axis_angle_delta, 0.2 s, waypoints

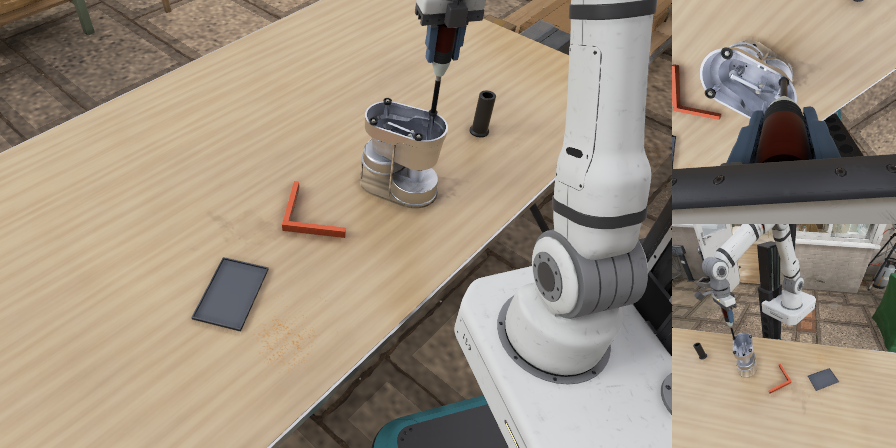R 50 -514 1083, -1 -1 -100, -100 10 1, 37. Base. Camera 508 372 1679, -19 -65 -74, -96 27 1

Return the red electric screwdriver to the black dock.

position: -0.5 -0.2 1.4; rotation: 0.59 0.80 -0.11 0.1; gripper: 0.0
base: 0.0 0.0 0.0
